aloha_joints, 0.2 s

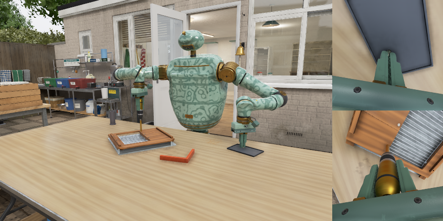R joints 99 45 -86 119 -127 113 117, 439 -173 940, 1 0 -100, 99 17 1, 30. L joints -15 59 10 128 94 -114 -73, 313 401 775, 0 0 -100, 68 -73 0, 2. Torso joints 260. Base. Camera 1456 730 1182, -80 -56 -19, -57 82 -2
[-0.262, 1.031, 0.173, 2.230, 1.646, -1.982, -1.269, 0.02, 1.733, 0.784, -1.505, 2.072, -2.221, 1.981, 2.039, 0.27, 0.260, 0.000, 0.000, 0.000]

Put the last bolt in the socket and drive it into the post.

[-0.271, 1.062, 0.192, 2.252, 1.682, -1.986, -1.242, 0.00, 1.737, 0.784, -1.505, 2.072, -2.218, 1.985, 2.035, 0.16, 0.260, 0.000, 0.000, 0.000]
